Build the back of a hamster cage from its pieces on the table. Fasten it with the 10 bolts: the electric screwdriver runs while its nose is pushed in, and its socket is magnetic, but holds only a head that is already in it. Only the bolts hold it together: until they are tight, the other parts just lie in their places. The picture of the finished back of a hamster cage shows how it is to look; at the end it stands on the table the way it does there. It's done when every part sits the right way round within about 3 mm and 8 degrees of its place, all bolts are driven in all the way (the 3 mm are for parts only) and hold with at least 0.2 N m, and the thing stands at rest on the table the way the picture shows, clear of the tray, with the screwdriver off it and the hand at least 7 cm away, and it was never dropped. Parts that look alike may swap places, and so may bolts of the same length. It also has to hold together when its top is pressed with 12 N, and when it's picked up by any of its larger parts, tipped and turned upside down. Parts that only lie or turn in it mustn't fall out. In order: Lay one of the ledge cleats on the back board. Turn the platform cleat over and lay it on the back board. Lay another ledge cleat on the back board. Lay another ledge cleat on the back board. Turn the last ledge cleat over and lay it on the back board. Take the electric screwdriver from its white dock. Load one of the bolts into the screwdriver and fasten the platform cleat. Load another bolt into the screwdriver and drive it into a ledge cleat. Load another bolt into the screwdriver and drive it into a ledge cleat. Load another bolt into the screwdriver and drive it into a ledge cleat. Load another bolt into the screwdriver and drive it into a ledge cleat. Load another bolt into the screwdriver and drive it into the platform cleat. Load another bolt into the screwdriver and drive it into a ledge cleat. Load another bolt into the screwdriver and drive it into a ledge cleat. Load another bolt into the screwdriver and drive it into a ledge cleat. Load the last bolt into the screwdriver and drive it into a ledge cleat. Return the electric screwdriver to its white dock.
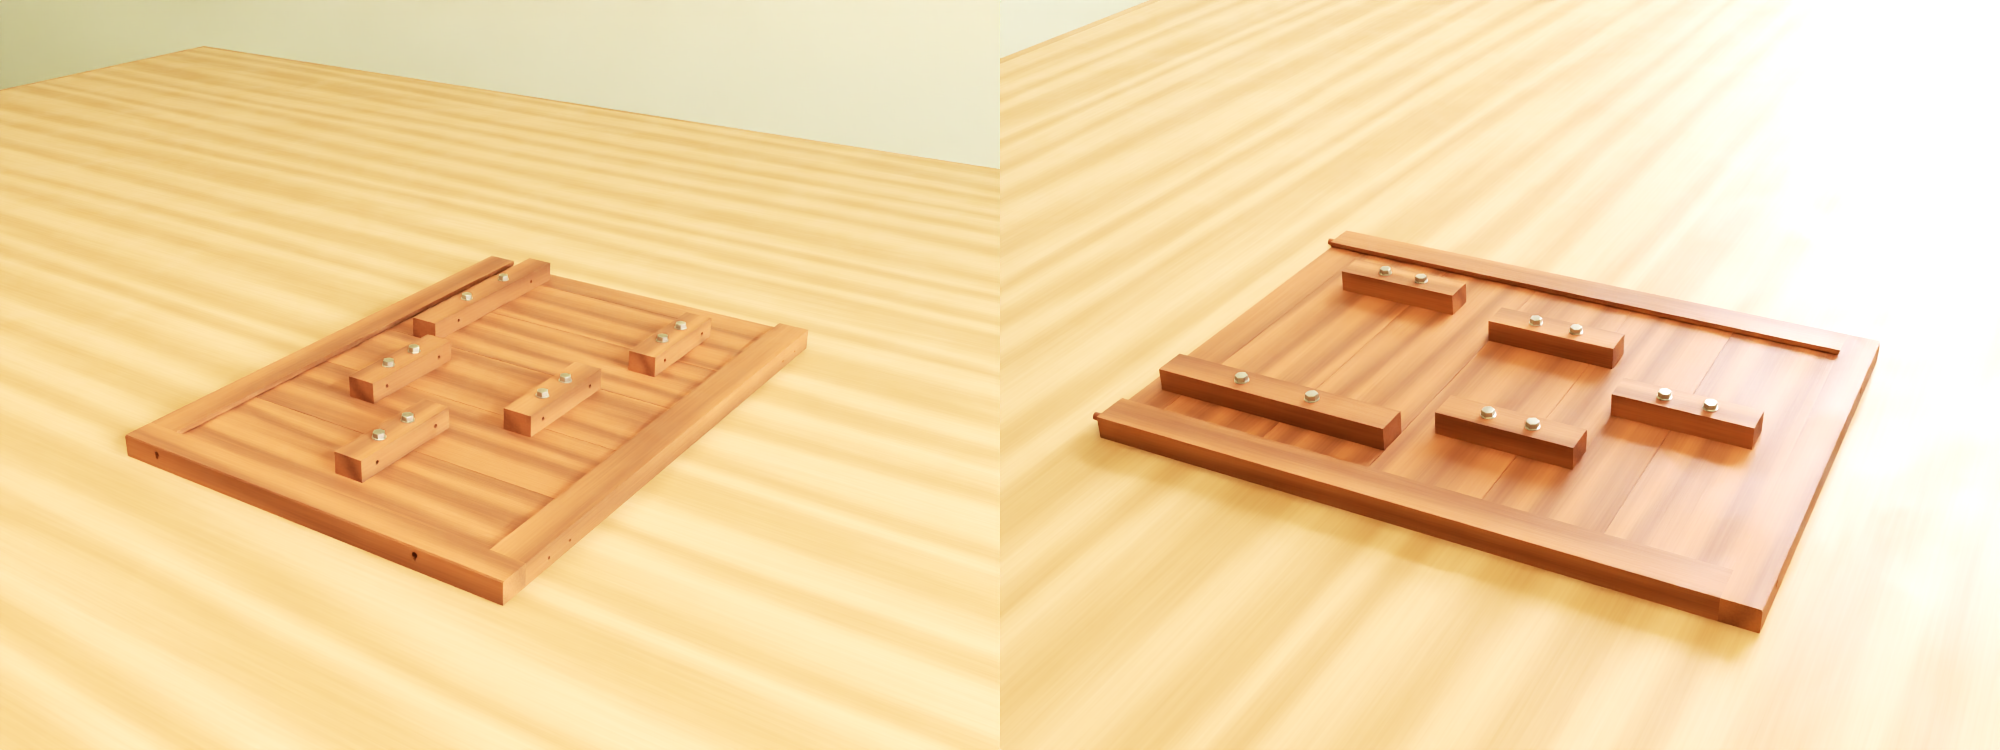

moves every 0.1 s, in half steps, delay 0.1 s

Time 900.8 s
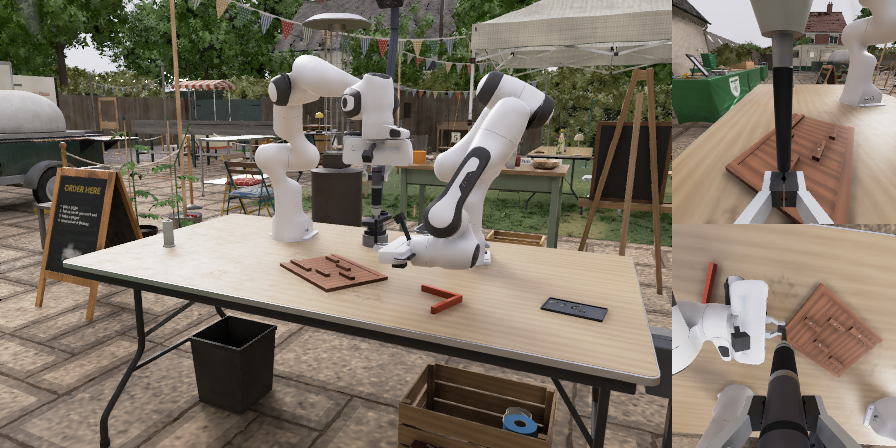C512 R530546616500600500411500546030e469477718 L530596616411504546546500589001e628490622

R497498499498604501500
R499498498498542501500
R501498497498454501500e492504493
R502500499498402501500
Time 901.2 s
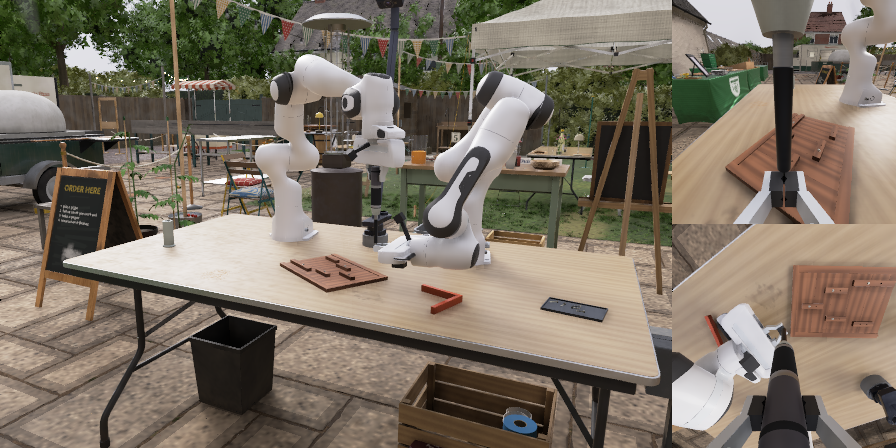C512 R530546616500600500441500581030e471477719 L530596616411504546546500589002e628490622

R502502499498390501500
R500502500498390501500
R500502500498392501500
R500502500499424498500
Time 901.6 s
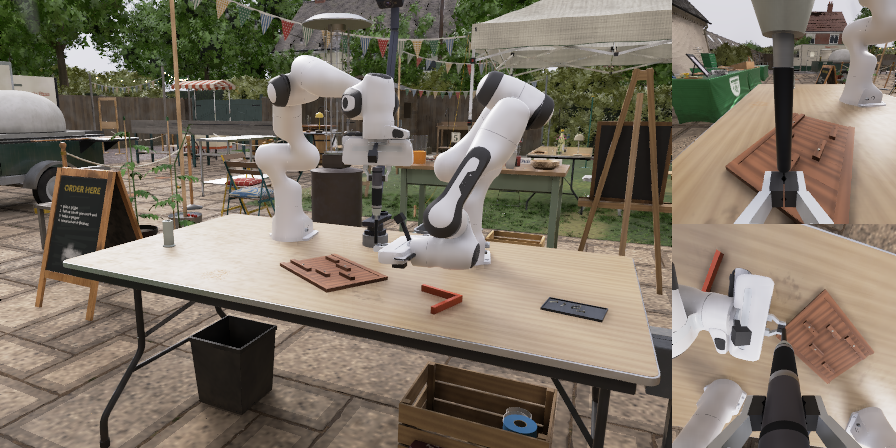C512 R530547616500600500401500513030e468478717 L530596616411504545545500589001e628490622

R500500500498468501500
hold
hold
hold
hold
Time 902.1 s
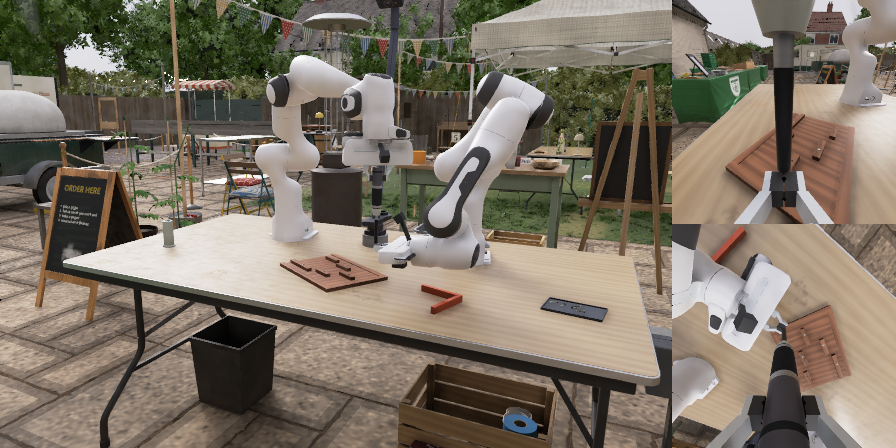C512 R530547616500600500401500489030e467478717 L530596616411504546546500589001e628490622

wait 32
R500500500
hold
L500500500500500500515
hold
R500500500
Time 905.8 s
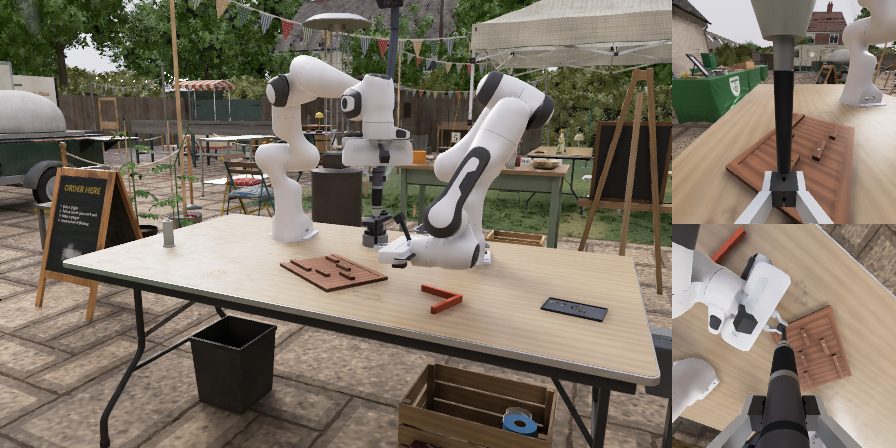C512 R530547616500600499401500489030e467478717 L530596616411504546546500589013e628490622

hold
R493498504 L509500495497500499500
R474496515 L534500483493500500500
R455496531 L562502471482500497496
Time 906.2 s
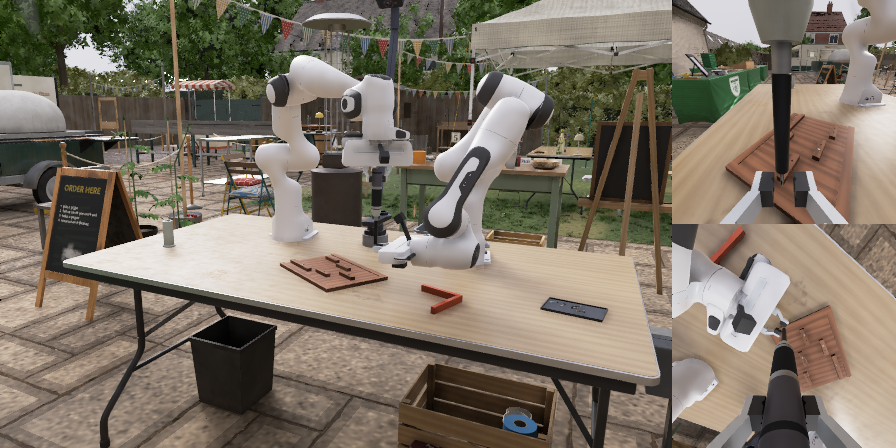C512 R530547617500600499401500489030e467477718 L531596616411505546546500589016e628489622

R446504554 L586506461464504491500
R449516576502502499500 L597508460449508488500
R457522585 L603512454439512487500
R461524588 L600514453436516486500
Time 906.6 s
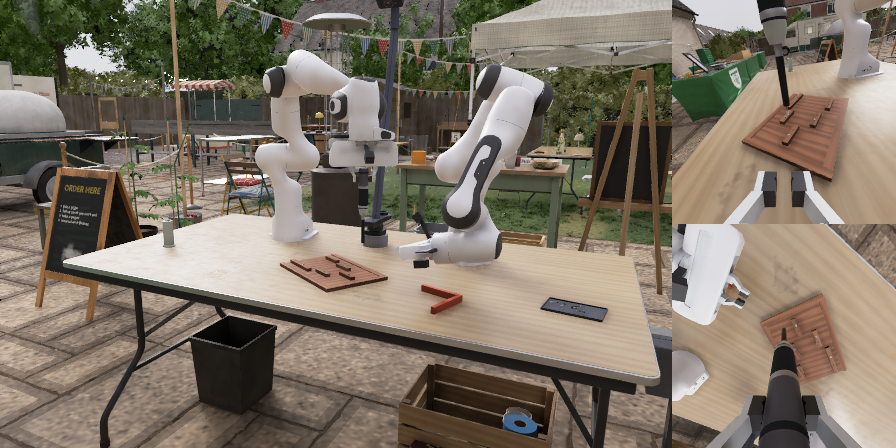C512 R520549627501600499401501489030e463469730 L547597609413520545548518586012e629482630

R463522588 L600512453437520483500
R463522588 L599510456439522482500e492468546
R463522588 L600512458441526481500
R462524589 L600514458442530480500
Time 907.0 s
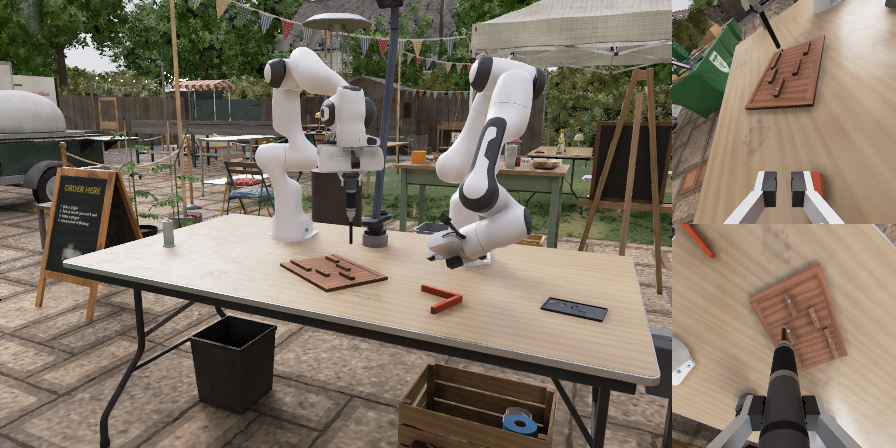C512 R512554645501600499401501490030e463463748 L569600600422548539561547563012e627474641

R462526589 L599514456444534479500
R463528584 L601516455447536477500
R470530571501502502500 L603520454449538476500
R477530553 L603520454453540474500
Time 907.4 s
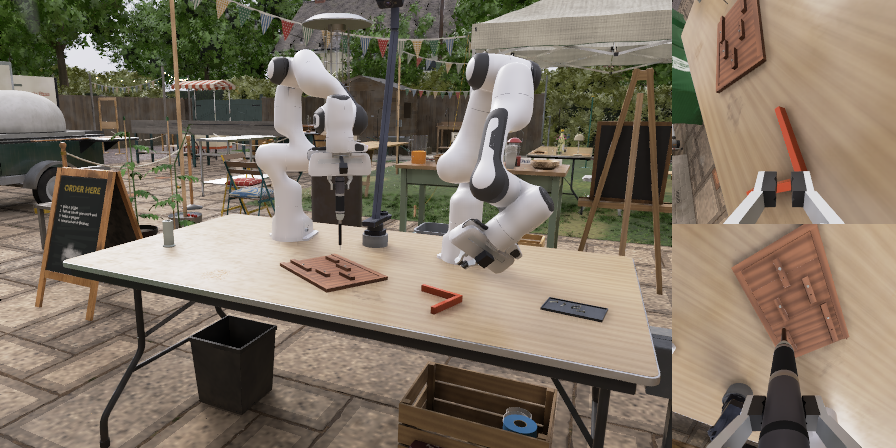C512 R503561666501600499401501490030e464461770 L593603590441575530581555520012e626470647

R486526531 L606518455455542475500
R492518514 L606516455459546473500
R498508504 L606516455461546469500
L603516454463548468500
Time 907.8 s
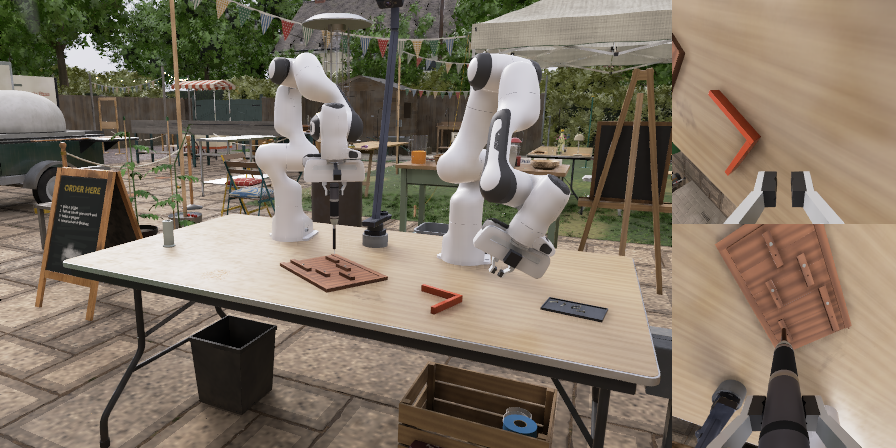C512 R500566672500600499400500491030e464461772 L615607581465592519589539477012e628470647

L604518456468550468500
L600520458472548468500e527516482
L589522462476542470500
L570526469481532476500
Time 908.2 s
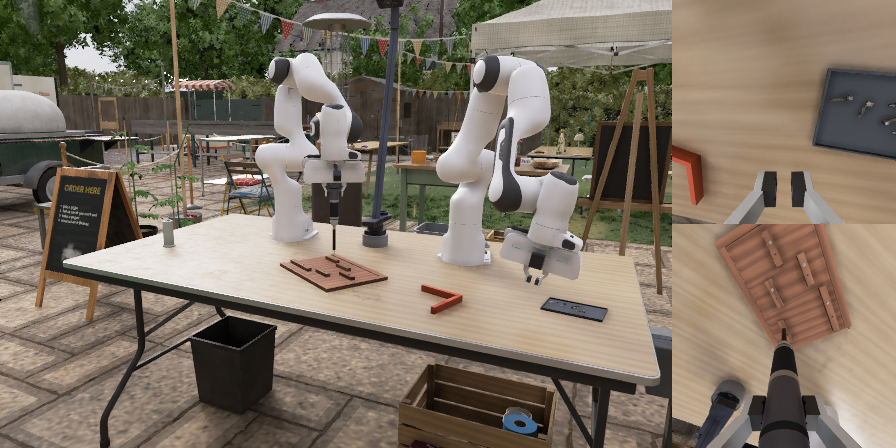C512 R500566672500600499400500491030e464461772 L634610573488599507582514444012e632472645

L536532482491518484500
L512530493496506493500
L500516500499502498500
hold
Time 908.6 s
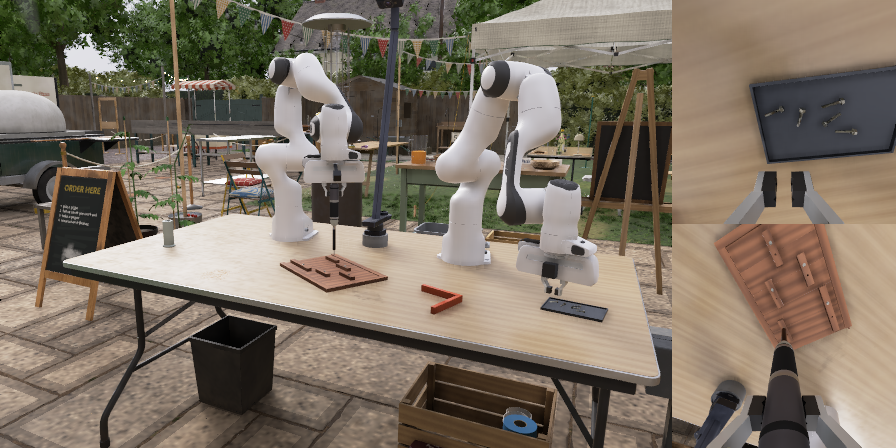C512 R500566672500600499400500491030e464461772 L644616569500600500573500432012e635476640

L500500500
hold
hold
hold
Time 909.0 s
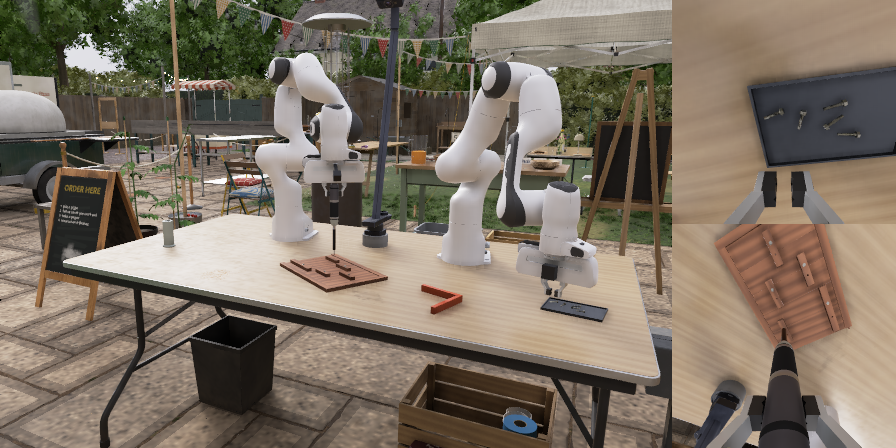C512 R500566672500600499400500491030e464461772 L644617569500600500573500431012e635477639

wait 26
R500502504
R501508509
R501512509
R500510504
R501508502
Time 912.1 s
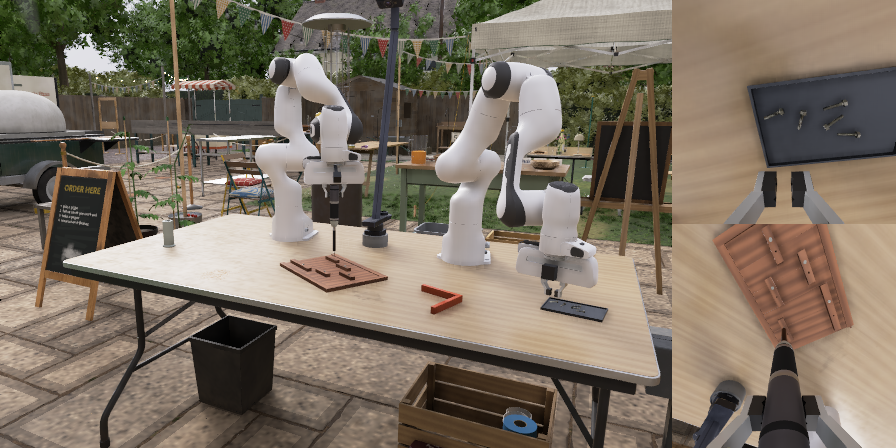C512 R500568673500600499400500491030e464461772 L644617569500600500573500431012e635477639

R500506500
R500506500
R500504500
R498504501
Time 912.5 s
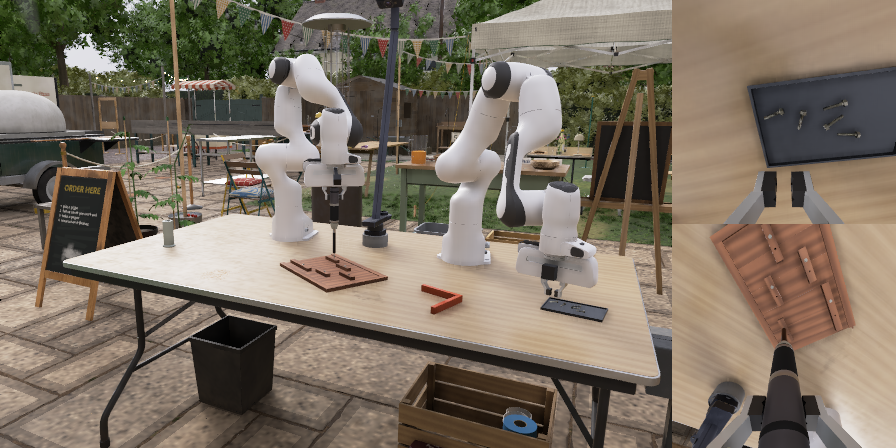C512 R500570673500600499400500491030e464461771 L644617569500600500573500431012e635477639

R497504499
hold
hold
hold
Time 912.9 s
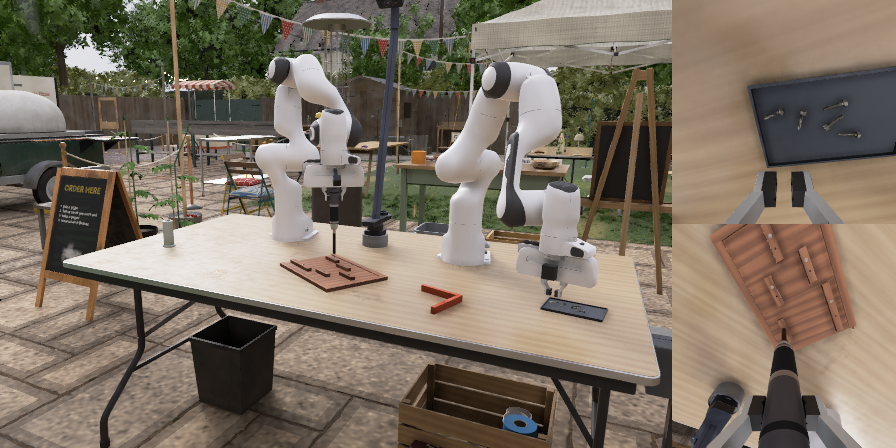C512 R500570673501600500400501491030e464461770 L644617569500600500573500431012e635477639

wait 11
R498502501
R496500500
hold
R497500499
R500500500
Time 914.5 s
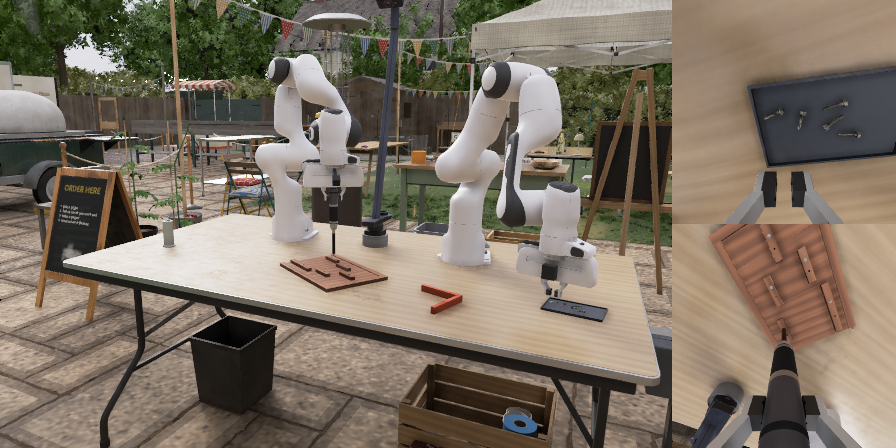C512 R499570673501600499400501491030e464461771 L644617569500600500573500431012e635477639

R503502501
R503502501
hold
hold
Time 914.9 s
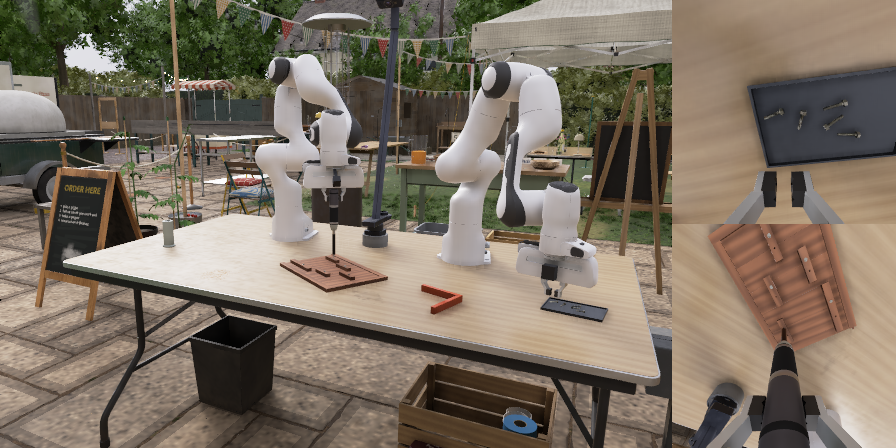C512 R500571673500600499400500491030e464461770 L644617569500600500573500431012e635477639

hold
hold
hold
hold
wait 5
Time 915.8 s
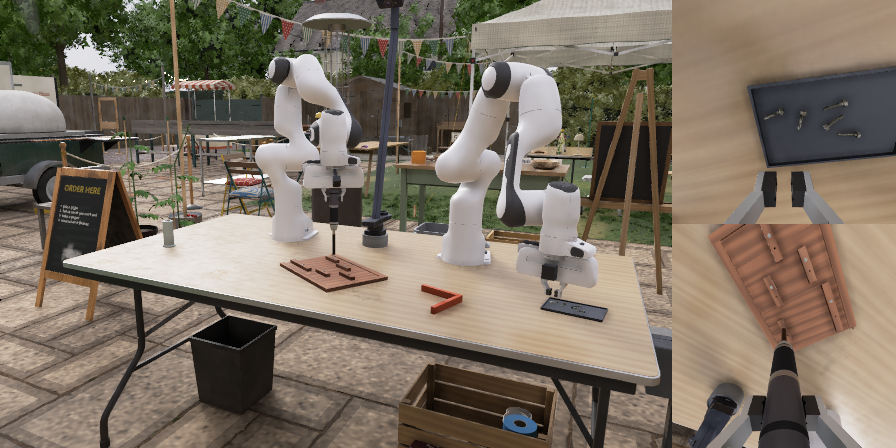C512 R500571673500600499400500491030e464461770 L644617569500600500573500431012e635477639

R500508500
R502520499
R501524502
R501516502
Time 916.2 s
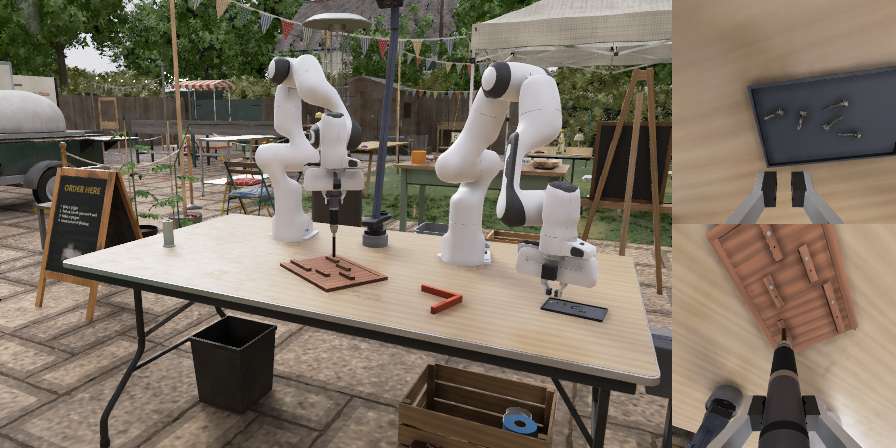C512 R500574673500600500400500491030e464461768 L644617569500600500573500431012e635477639

R498512501
hold
hold
R499510503
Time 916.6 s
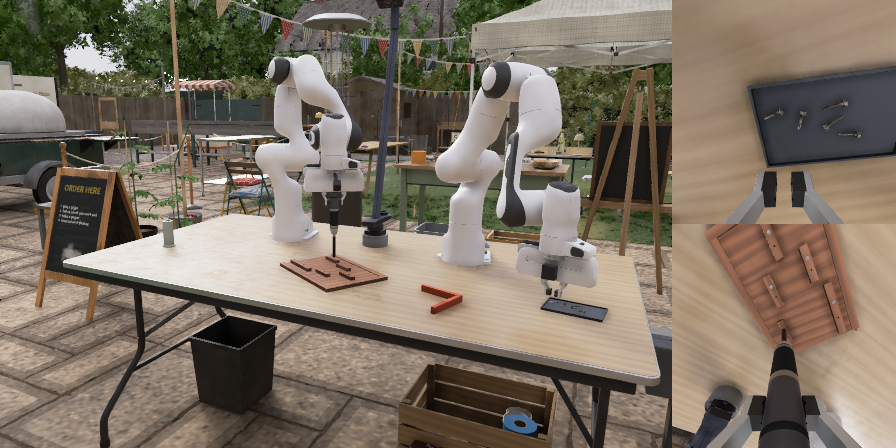C512 R500574673500600500400500491030e464461767 L644617569500600500573500431012e635477639

hold
R499512503 L502494499
L504476500500498500500
R499510503 L515458498500496500504
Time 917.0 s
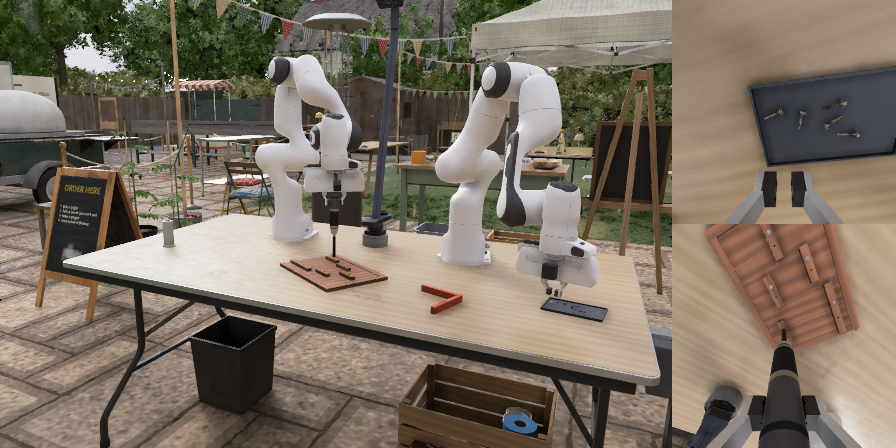C512 R500574673500600500400500491030e464461767 L645615569500600500573500432012e634475641

R499508503 L537452492500490500500
L556460488500484500500
L560476488500484500500
L548494491500488500500
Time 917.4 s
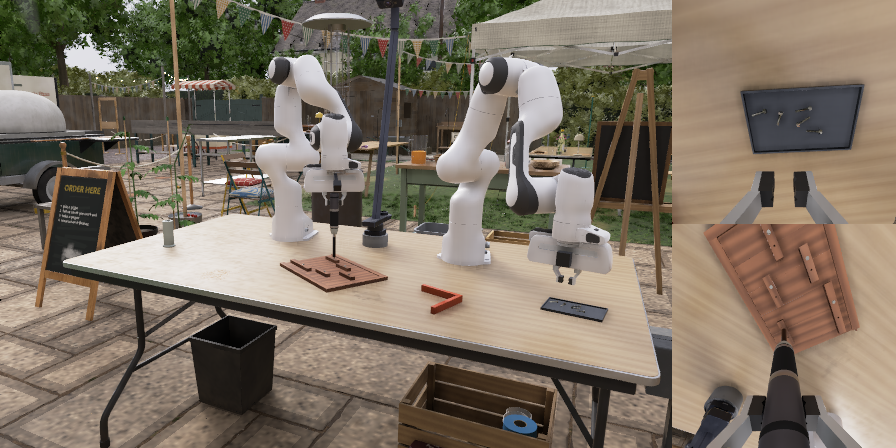C512 R500574673500600499400500491030e464461767 L654606567500600500579500439016e635473645

L526512497
L509518499500498500500
R498506501 L500512500
hold
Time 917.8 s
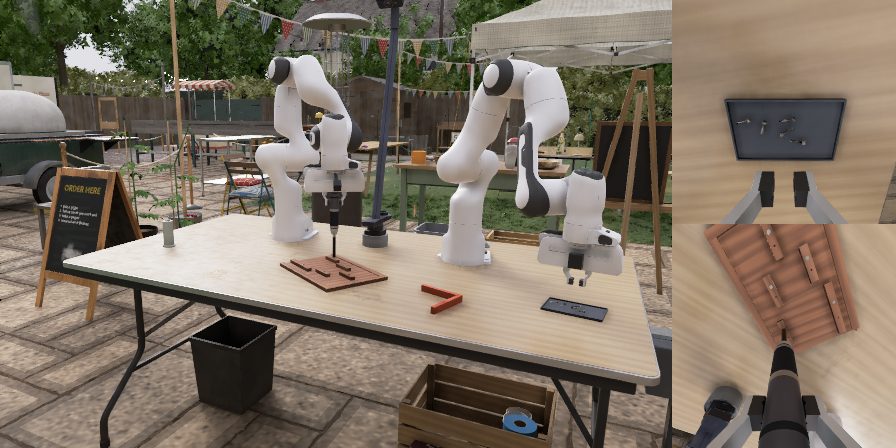C512 R500574673500600499400500490030e464461767 L658609567499600500581501441016e637474644

R498508501
hold
hold
hold
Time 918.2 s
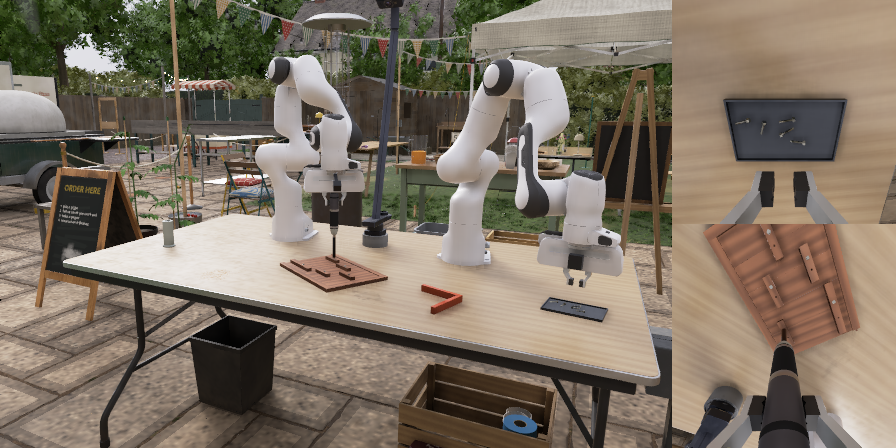C512 R500575673500600500400500491030e464461767 L658609567500600500581500441016e637474643

hold
R499508503
hold
hold
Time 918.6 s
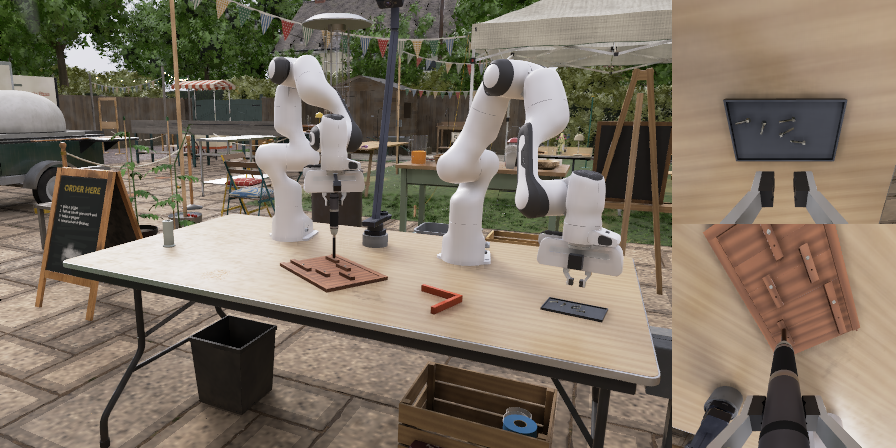C512 R500575673500600499400500491030e464461767 L658609567500600500581500441016e637474643

hold
hold
R498508501
hold
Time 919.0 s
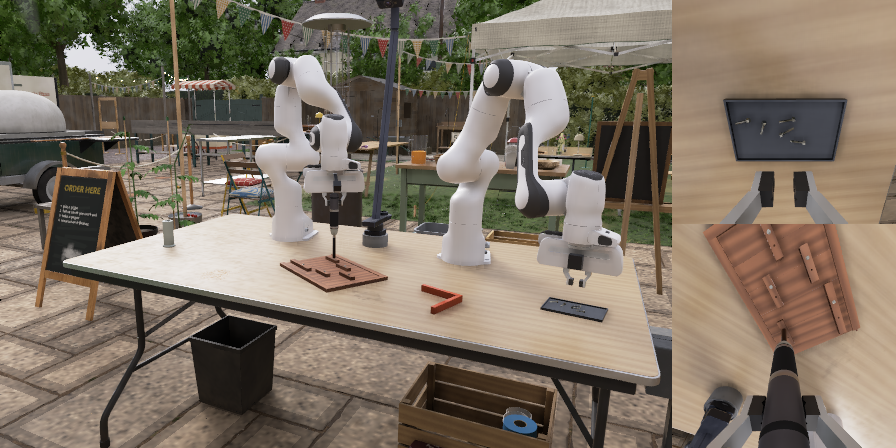C512 R500575673500600499400500491030e464461767 L658609567500600500581500441016e637474643

hold
hold
R501508502
hold
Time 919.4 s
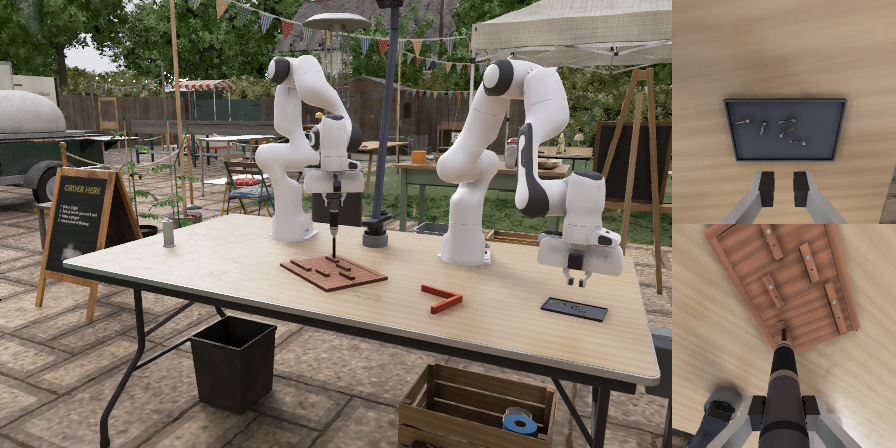C512 R500575673500600500400500491030e464461767 L658609567500600500581500441016e637474644

hold
hold
R498508501
hold
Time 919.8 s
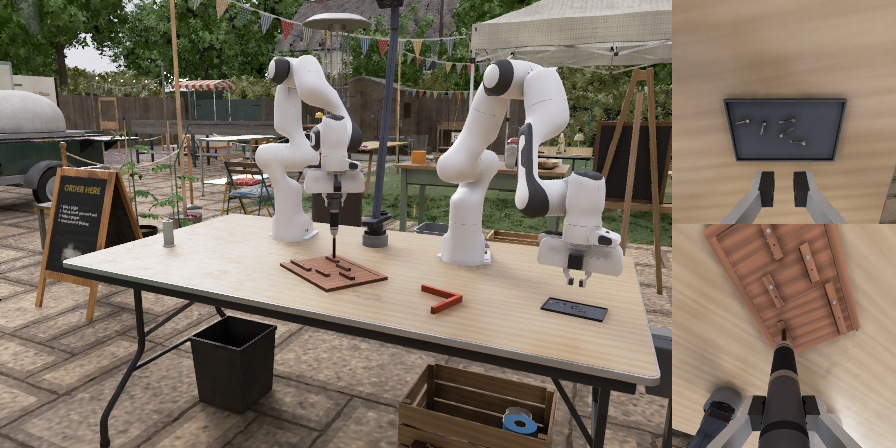C512 R500575673500600500400500491030e464461766 L658609567500600500581500441016e637474643

hold
hold
hold
R499508503
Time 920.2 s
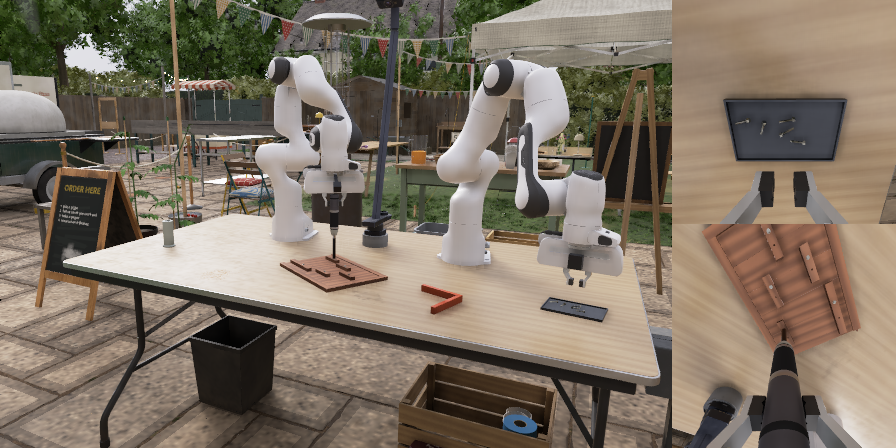C512 R500575673500600500400500491030e464461766 L658609567500600500581500441016e637474643

hold
hold
R498508501
hold
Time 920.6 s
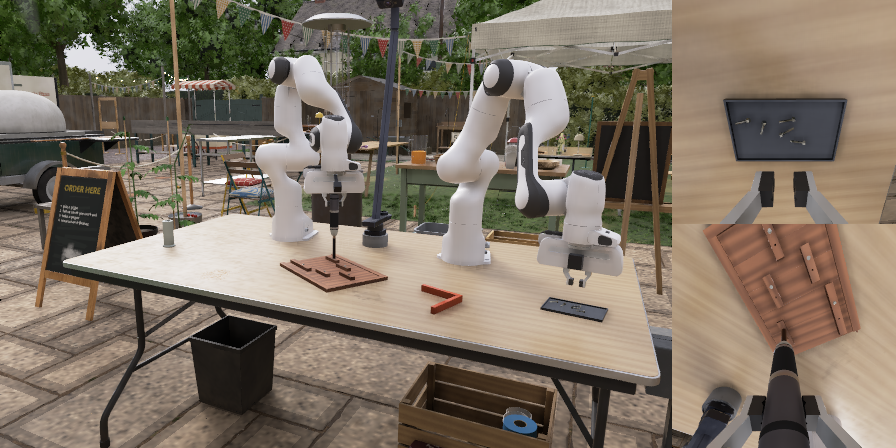C512 R500575673500600499401500490030e464461766 L658609567500600500581500441016e637474643

hold
hold
hold
hold
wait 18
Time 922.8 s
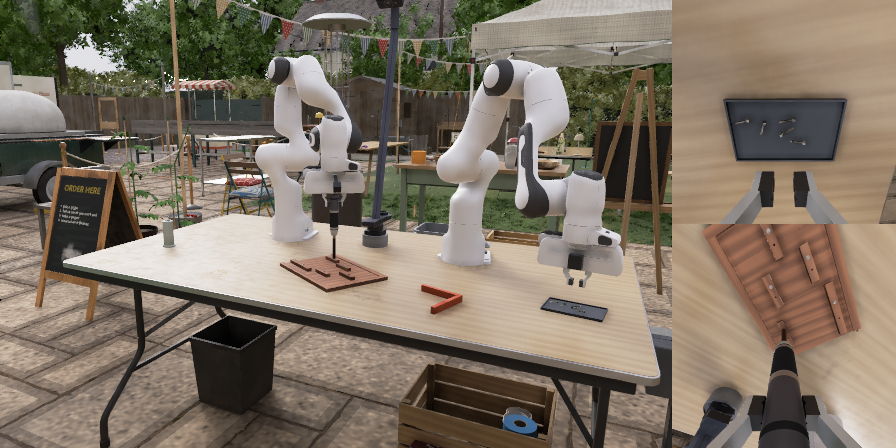C512 R500576673500600499400500491030e464461766 L658609567500600500581500441016e637474643

hold
hold
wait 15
L499502503500502500497
R499502503 L490506510500510500500
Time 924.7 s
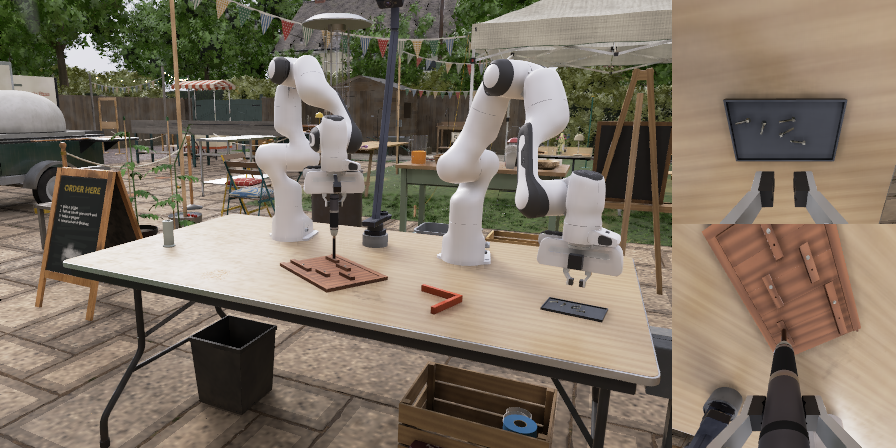C512 R500576673500600499400500491030e464461766 L658609567500600500581500441016e637474643

R499496503 L480510521500520500507
L475520524500524500500
L476530523500522500500
L485532514500514500500
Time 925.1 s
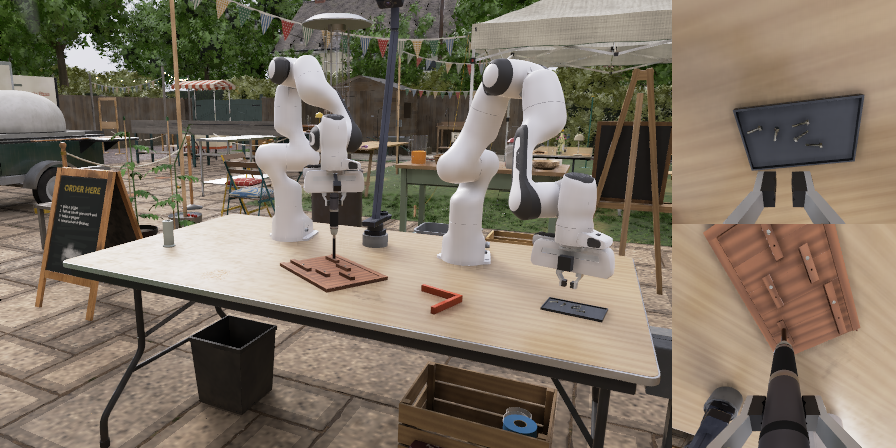C512 R500575673500600499400500491030e464461767 L653613571500600500570500429013e637475643

L494524506
L500512500
hold
hold
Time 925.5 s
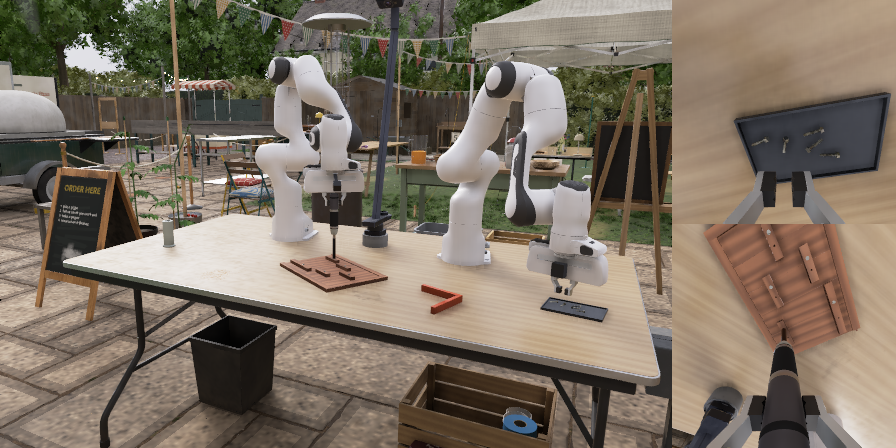C512 R500575673500600499400500491030e464461767 L652616572500600500569500427013e638476641

hold
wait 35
L500508500
L499516498
L499524498
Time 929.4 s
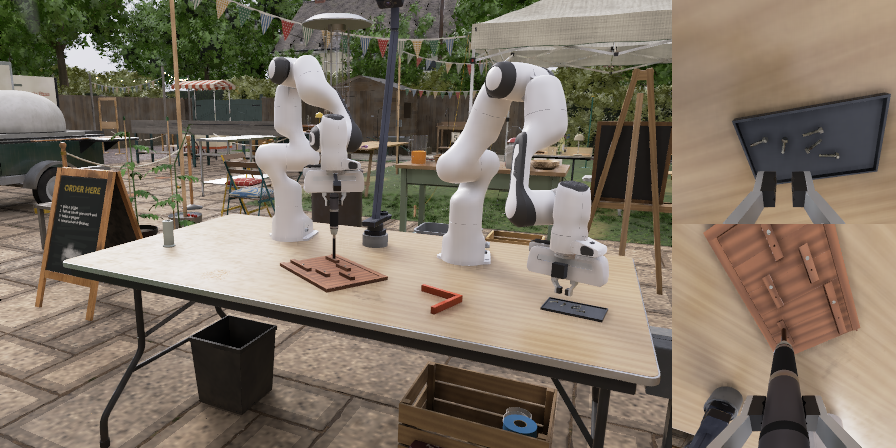C512 R500575673500600499400500491030e464461767 L652617572500600500569500427013e638476641

L500524500
L501520502
L500510500
L499506498
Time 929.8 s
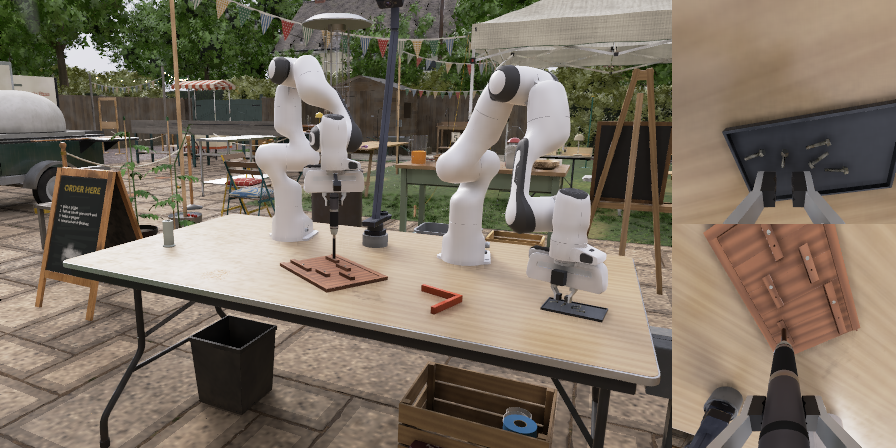C512 R500575673500600499400500491030e464461767 L652622572500600500569500427013e639479638

L499508498
hold
hold
L500500500
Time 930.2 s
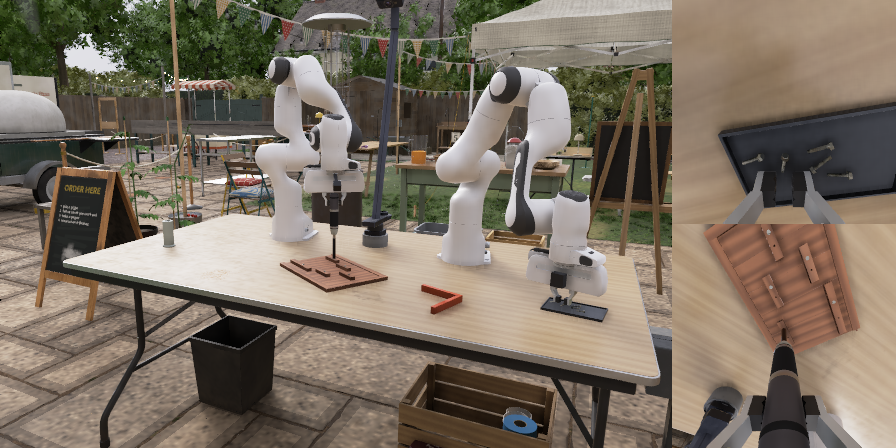C512 R500575673500600499400500491030e464461767 L652623572500600500569500427013e640480637

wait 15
L498502501
L499504503
L501506502
L502506499
L499506498
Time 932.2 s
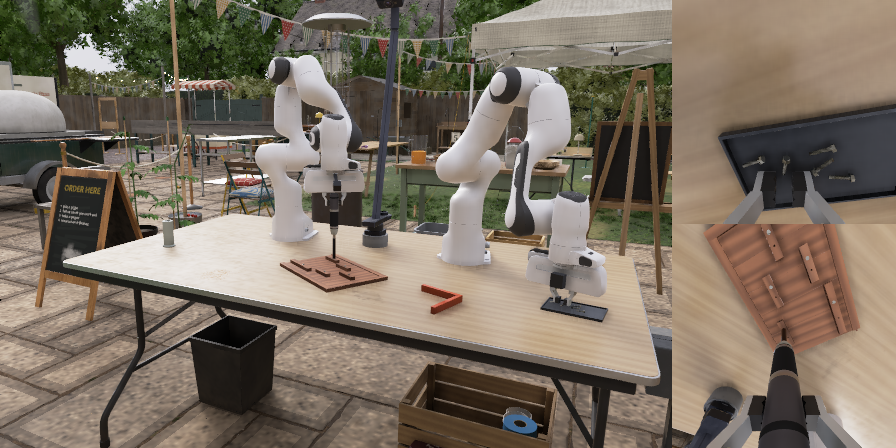C512 R500575673500600499400500491030e464461767 L652623572500600500569500427013e640481636

L499504498
L499504498
hold
hold
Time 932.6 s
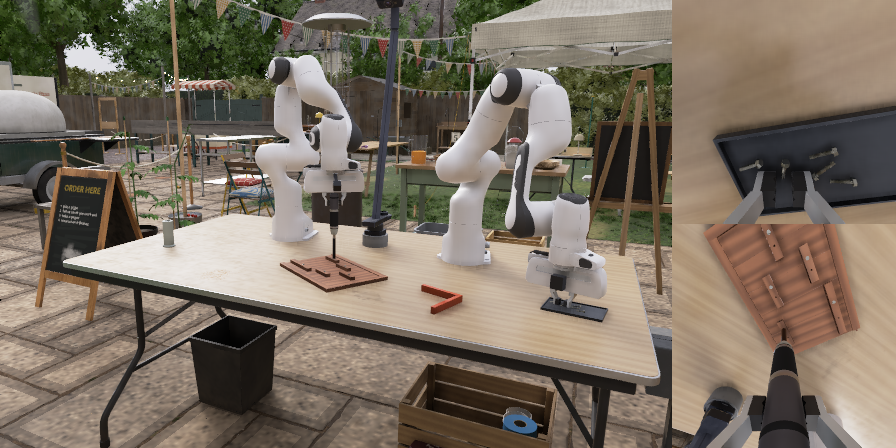C512 R500575673500600499400500491030e464461767 L652625572500600500569500427013e640481635

hold
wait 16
L501500502
hold
hold
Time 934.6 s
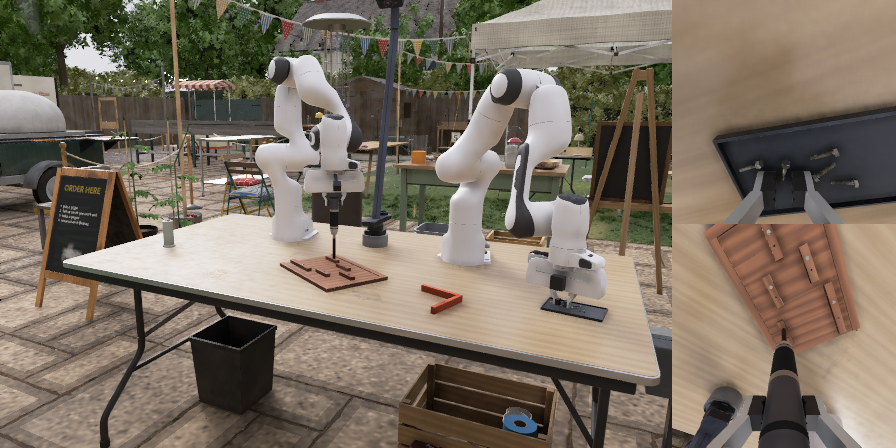C512 R500575673500600499400500491030e464461767 L652625572500600500569500427013e640481635

hold
hold
hold
hold
hold
hold
hold
hold
hold
hold
hold
hold
hold
hold
hold
hold
L498502501
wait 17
L500500500500500500487
